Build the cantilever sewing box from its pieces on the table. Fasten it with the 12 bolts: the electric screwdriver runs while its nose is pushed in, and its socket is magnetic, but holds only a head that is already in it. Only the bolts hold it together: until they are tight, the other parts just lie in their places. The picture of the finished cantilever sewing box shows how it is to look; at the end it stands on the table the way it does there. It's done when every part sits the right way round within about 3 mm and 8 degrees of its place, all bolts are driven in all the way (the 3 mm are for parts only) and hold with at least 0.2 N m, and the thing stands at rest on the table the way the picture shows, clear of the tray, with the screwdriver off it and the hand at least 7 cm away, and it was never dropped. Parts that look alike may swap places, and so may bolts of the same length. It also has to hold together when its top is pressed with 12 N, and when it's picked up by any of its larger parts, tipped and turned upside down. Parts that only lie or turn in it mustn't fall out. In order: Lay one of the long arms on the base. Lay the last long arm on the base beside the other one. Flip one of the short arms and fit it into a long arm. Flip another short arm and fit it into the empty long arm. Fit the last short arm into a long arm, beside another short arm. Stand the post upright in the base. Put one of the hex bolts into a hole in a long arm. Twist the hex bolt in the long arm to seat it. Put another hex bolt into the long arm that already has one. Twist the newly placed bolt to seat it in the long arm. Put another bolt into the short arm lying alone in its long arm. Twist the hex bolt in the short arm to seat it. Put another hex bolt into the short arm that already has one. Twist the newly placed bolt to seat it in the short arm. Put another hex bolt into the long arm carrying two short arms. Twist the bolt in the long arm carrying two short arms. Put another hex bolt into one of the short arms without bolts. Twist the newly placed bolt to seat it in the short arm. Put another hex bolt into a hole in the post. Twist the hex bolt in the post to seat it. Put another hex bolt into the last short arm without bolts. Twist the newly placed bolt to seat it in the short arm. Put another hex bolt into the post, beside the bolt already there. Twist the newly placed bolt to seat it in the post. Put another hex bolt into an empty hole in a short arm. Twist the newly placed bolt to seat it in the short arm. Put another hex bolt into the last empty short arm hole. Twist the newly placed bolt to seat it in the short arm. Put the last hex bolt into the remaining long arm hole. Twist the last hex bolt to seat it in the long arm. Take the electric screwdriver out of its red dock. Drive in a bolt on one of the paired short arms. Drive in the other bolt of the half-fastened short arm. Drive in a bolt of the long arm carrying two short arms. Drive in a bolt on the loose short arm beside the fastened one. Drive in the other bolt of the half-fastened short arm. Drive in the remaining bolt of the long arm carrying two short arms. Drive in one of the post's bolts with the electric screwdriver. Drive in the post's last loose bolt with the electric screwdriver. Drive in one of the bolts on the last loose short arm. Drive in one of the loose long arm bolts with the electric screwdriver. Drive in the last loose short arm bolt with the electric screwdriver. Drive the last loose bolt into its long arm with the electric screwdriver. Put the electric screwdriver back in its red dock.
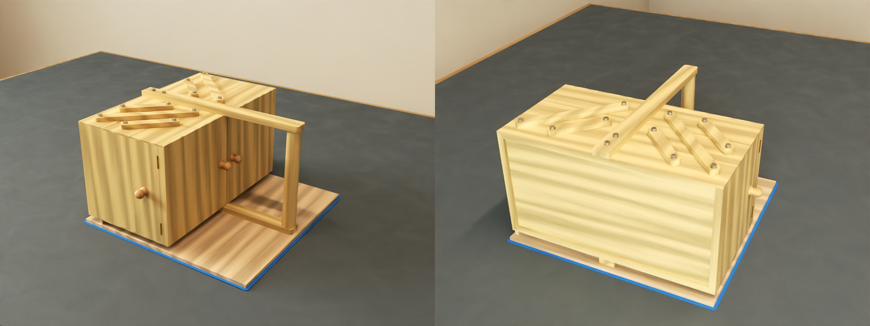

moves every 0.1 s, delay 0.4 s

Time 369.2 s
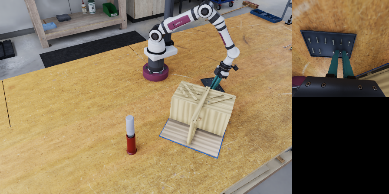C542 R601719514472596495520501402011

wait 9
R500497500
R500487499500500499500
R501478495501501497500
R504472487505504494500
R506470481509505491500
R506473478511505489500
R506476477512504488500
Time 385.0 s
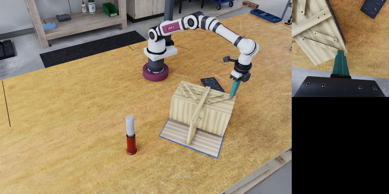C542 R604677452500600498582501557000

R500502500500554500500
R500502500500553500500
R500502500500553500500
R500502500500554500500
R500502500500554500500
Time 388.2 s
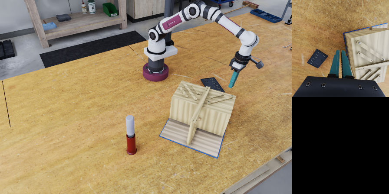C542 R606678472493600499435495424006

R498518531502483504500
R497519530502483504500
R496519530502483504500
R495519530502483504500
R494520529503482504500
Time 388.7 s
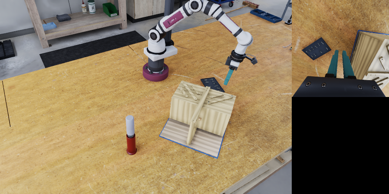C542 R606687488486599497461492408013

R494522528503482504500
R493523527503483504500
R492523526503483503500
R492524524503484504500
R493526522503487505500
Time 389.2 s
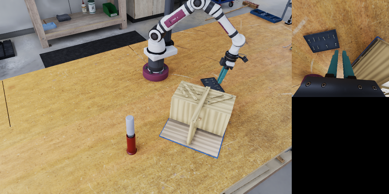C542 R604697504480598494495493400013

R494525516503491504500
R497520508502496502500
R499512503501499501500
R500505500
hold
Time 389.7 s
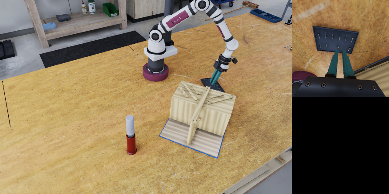C542 R600711518474596491526498403013

hold
hold
hold
hold
hold
hold
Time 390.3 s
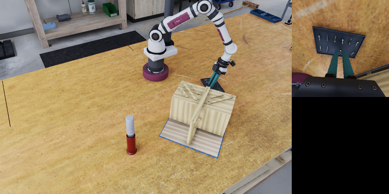C542 R599717520472596492529501404013

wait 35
R500502500
R500504500
R500505500
R501505500
hold
R500501500
R499501500500500500487
hold
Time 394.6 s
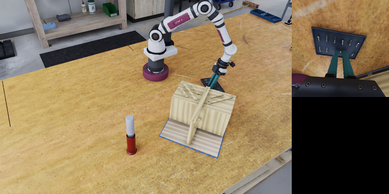C542 R599719520472596492529501404013

hold
hold
hold
R500501500
hold
hold
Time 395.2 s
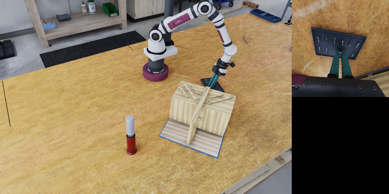C542 R599719520472596492529501404006

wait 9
R500494500
R500483500500500499500
R500471499499500496500
R500463497499500494500
R500457493500502492500
R500453490501503491500
R501452485503504490500
R501454480506504489500
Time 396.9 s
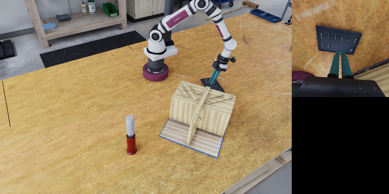C542 R599710520477597491529498404006

R500458476508504487500
R500463473509504486500
R499468470509503486500
R497473468509502486500
R495479467509502485500
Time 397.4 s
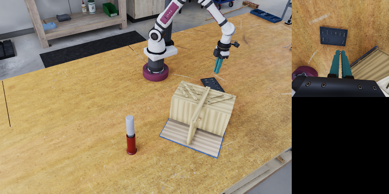C542 R599687513494600497524499403006

R493483466508502484500
R492487466506502484500
R492491467504502484500
R491494467503503483500
R490495468503503483500
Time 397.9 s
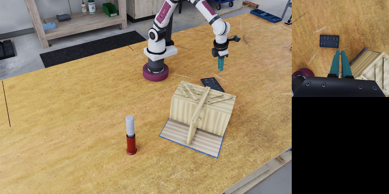C542 R598670497522596515520511403006

R489497469502503483500
R488499471500504483500
R487501472499504483500
R486502473499505483500
R486503474498506484500
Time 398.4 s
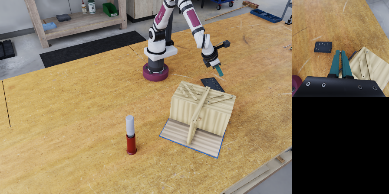C542 R592665476555580523520514403006

R486505476496506484500
R486508477496507485500
R485511477496508486500
R488514482498507490500
R491516487500505495500
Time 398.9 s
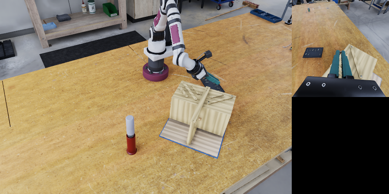C542 R585666461580559515514506401006

R495515493500503498500
R498511498
R500507500
hold
hold
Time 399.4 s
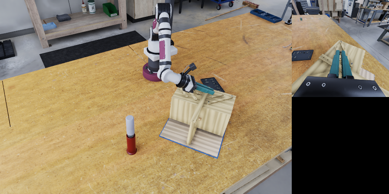C542 R578673452591542504504501400006

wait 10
R499500500
R498501500498500501500
hold
hold
R500501500
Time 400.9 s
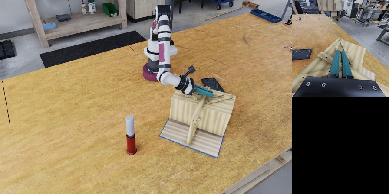C542 R578676451591542503503500400006

hold
R500501500
R500501500
R500501500
R500502500
R500502500
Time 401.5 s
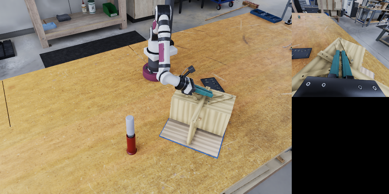C542 R578676451590543502503499400006

R500502500
hold
hold
hold
hold
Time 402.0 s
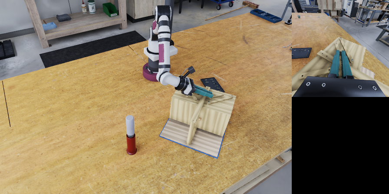C542 R578677451590543502503499400006

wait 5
R500500500500500500514
R500500500500500500507
hold
hold
hold
hold
R500499500
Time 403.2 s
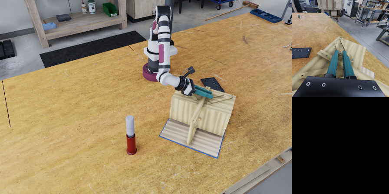C542 R578678451590543502503499400014

R500491500498499501500
R500484500496497502500
R500485499491490506500
R500490499486484511495
R500493498484480514500
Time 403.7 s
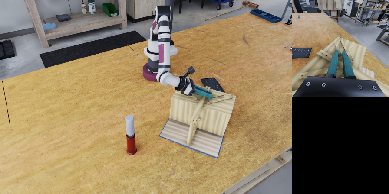C542 R578677451590543502503499400013

R499495498483479516487
R499497498483480517500
R499498497484480518500
R499499497485480518500
R499500497485481518500
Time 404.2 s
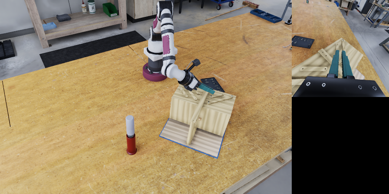C542 R578671451581558512527481405006

R500501498485481518500
R500502498486481519500
R500503498487482520500
R500504498488483520500
R499505498489483519500
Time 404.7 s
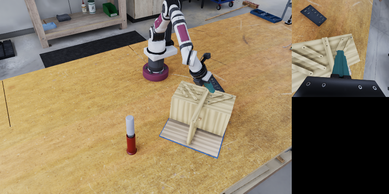C542 R577669449551585515567472432000

R499507499491485517500
R500509499494489512500
R500510499497494508500
R500507500499497504500
hold
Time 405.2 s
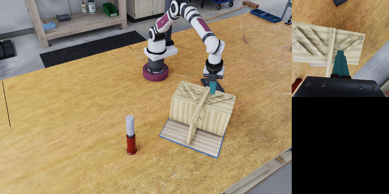C542 R578671448513599504593489466000

hold
hold
hold
hold
hold
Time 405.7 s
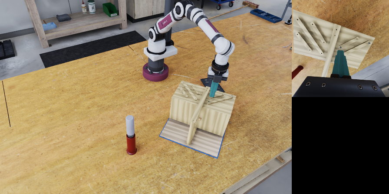C542 R578675448499600499597501477000

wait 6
R501502506
R502503512
R501503510
R500503504
R500503501
R500503500
R500502500
R500502499
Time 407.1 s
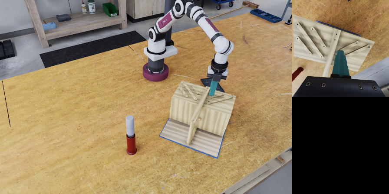C542 R578676451499600498597500477000

hold
hold
R500502499
R500502499500499501500
R500502500500482501500
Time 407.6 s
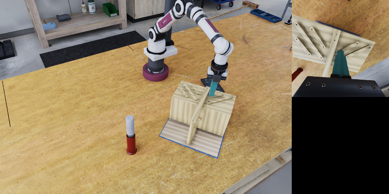C542 R578677451499600499597500477000

R500502500500461500500
R500502500500450500500
R500502500500447500500
R500502500500446500500
R500502500500447501500
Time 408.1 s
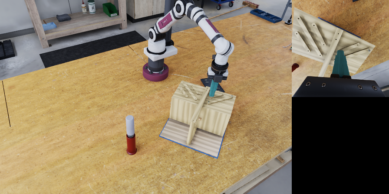C542 R579677451499600498600501496000

R500502500500447501500
R500502500500447500500
R500502500500447500500
R500502500500447501500
R500502500500447501500
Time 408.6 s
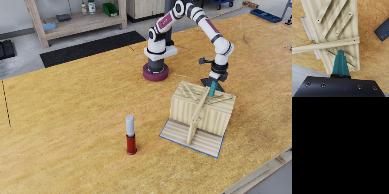C542 R579677452501600498557501582000

R500502500500446500500
R500502500500447500500
R500502500500447500500
R500502500500447500500
R500502500500448500500
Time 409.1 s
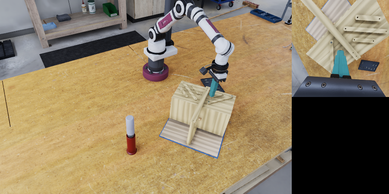C542 R579677452501600499471501596000

R500502500500465500500
R499502500500486500500
hold
hold
hold
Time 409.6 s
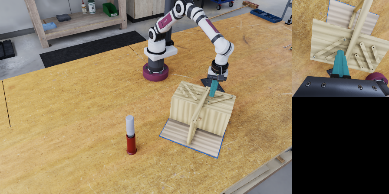C542 R578677452501600501404501526000

R500502500500503500500
R500502500500521500500
R500502500500541500500
R500502500500551500500
R500502500501554500500
R500502501501554500500
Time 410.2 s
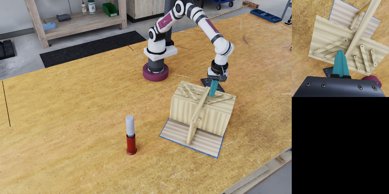C542 R578677452501600501401501516000

R500502501500553500500
R500501500500553500500
R500501500500554500500
R500501500500554500500
R500501500501553500500
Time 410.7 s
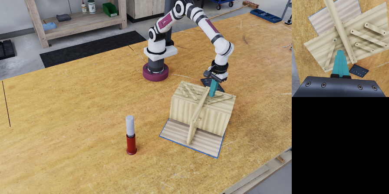C542 R579677452502600500443501582000

R500501500501553500500
R500501500500553500500
R500501501500553500500
R500501501500553500500
R500501500500553500500
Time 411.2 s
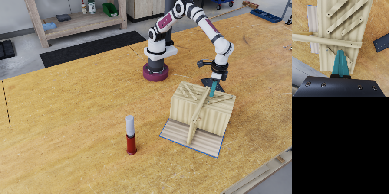C542 R579677452501600498549501587000

R500501500500553499500
R500501500500553499500
R500501500500553500500
R500501500500553500500
R500501500500553500500
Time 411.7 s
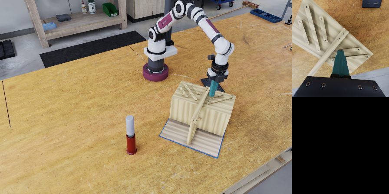C542 R579677451499600498600501503000

R500501500500553500500
R500501500500553499500
R500501500500553499500
R500501500500553500500
R500501500500552500500
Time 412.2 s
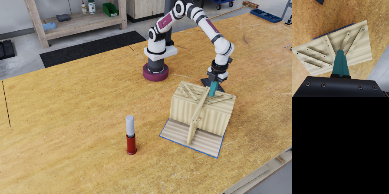C542 R578677451498600500564501423000

R500501500500553500500
R500501500500553500500
R500501500500550500500
R500501500500533500500
hold
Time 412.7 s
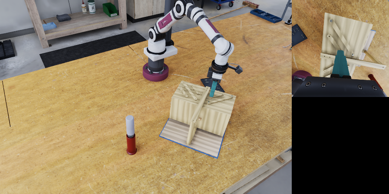C542 R578677452499600502468501405000

hold
hold
hold
hold
hold
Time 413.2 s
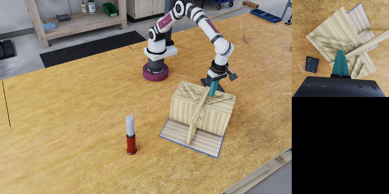C542 R578677452501600502410501457000

hold
R500501500500500500500
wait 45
R500500500
R501493502499498500500
R504484506498496500500
R510481515497492500500
R515485524497486500514
R516489529498483501508
R517493531498482502500
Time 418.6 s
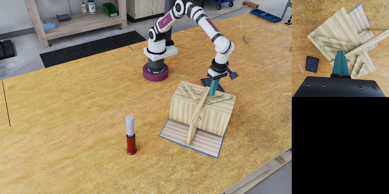C542 R578675453500600501410501456000

R517496531499482502500
R516498531499482501507
R516499531499482501500
R516500531500482502500
R515503531500482502500
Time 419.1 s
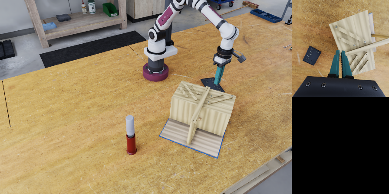C542 R586668467499600495426496433006

R515505532500482502500
R514507532500482503500
R513509530500482503500
R513512530501482503500
R513514530501482503500
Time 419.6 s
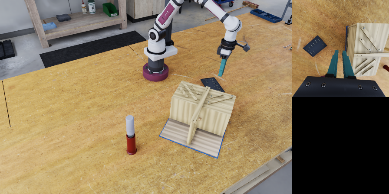C542 R595669484498600492453492412013

R511516529501483504500
R511519529501483504500
R510523528502483504500
R509525527502483505500
R509530526502483506500
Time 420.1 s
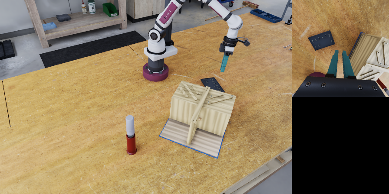C542 R602675500494599490486489402013

R508537525503484507500
R507543521503488508500
R505547517503491509500
R503545511503494508500
R502540506502497505500
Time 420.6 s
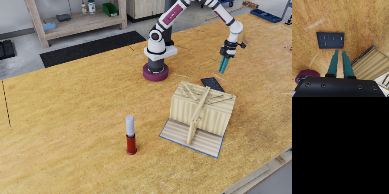C542 R607689515486598489520492402013

R501531502501499503500
R500522500501500502500
R500512500
hold
hold
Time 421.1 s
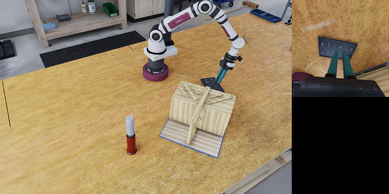C542 R609713522473596491533500406013

hold
hold
hold
hold
hold
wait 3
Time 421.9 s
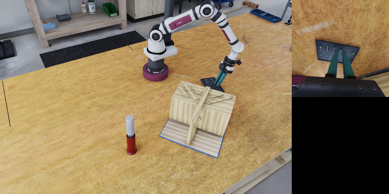C542 R609717522472596491533501405013

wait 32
R500501500
R500503500
R500505500
R500505500
R500504500
hold
R501501500500500500487
hold
hold
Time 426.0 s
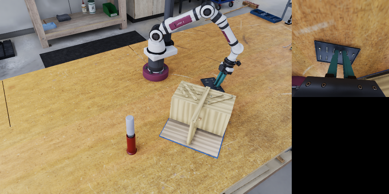C542 R609719522472596491533501405013

hold
hold
hold
hold
hold
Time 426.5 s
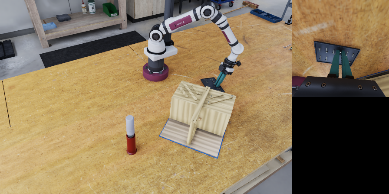C542 R609719522472596491533501405006

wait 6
R499499499
R499491499500500499500
R499480496501501498500
R497472487506504496500
R494467478512507493500
R493467471516508490500
R492468466518508487500
R491469464518507484500
R490471463516507481500
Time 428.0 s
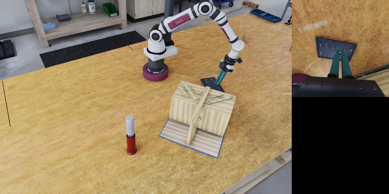C542 R609711519476597496530503405006

R491473462513507479500
R491474462510506477500
R491475463507506476500
R491477463504506475500
R491478464501506475500
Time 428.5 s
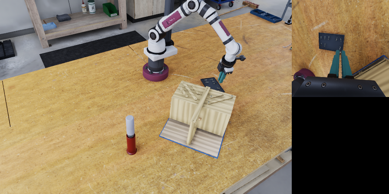C542 R604694501505595529521528406006

R492479464499506474500
R492481465497506474500
R492483466494507475500
R492486468492508476500
R492490470491508478500
